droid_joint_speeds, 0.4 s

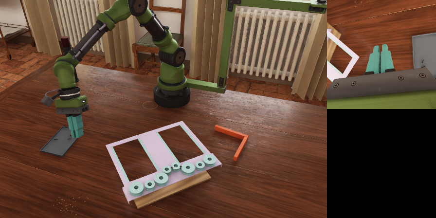R joints 23 32 -8 93 17 59 113, 469 -170 873, 31 23 -92, 7 -97 -22, 6. Camera 1028 359 1478, -76 -30 -58, -35 93 -1

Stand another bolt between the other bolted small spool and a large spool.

[0.19, -0.15, 0.58, 0.48, 0.79, -0.37, -1.06, 0.93]
